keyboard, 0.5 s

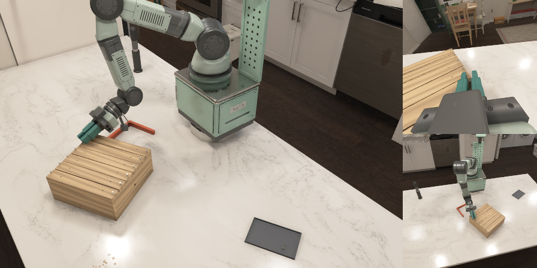R -408 791 976, -67 39 -64, -70 -2 72, 12. Camera 913, 0 62 78, 100 0 0

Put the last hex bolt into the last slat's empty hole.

> d13 r30 s37 i1 q4 l4
